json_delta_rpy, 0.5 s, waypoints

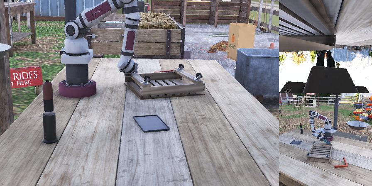R 241 121 81, 7 94 -34, -100 8 0, 6. Camera 271 -1607 475, 1 96 -28, 100 0 2

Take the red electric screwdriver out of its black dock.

{"arm": {"rotation": {"roll": 0.0, "pitch": 0.1, "yaw": 0.0}, "grip": 0.26}}
